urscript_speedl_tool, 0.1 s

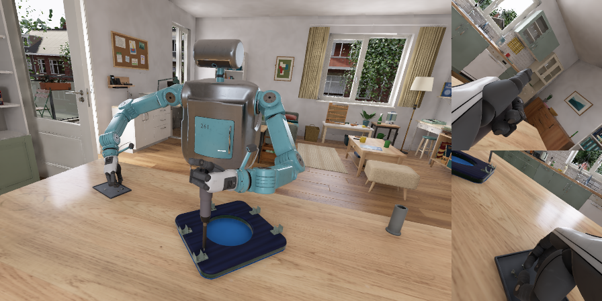R -441 479 883, 27 96 -1, 9 -4 -100, 0, tips 18 36 107, 19 58 108, 7 44 74. L -92 229 526, -95 -7 31, 30 3 95, 0, tips 65 -95 80, 22 -33 65, 5 -30 61. Base. Camera 497, 2 30 95, 100 -7 0

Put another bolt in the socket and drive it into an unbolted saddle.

speedl(in_tool([0.000, 0.000, 0.000, 0.00, 0.00, 0.00]), a=5) # right
rq_move(253) # right
set_thumb([0.000, 0.000, 0.000]) # right
set_index([0.000, 0.000, 0.000]) # right
set_middle([0.000, 0.000, 0.000]) # right
speedl(in_tool([-0.010, -0.005, -0.002, 0.00, 0.00, 0.00]), a=5) # left
rq_move(255) # left
set_thumb([0.000, 0.000, 0.000]) # left
set_index([0.000, 0.000, 0.000]) # left
set_middle([0.000, 0.000, 0.000]) # left
set_base([0.000, 0.000, 0.00])
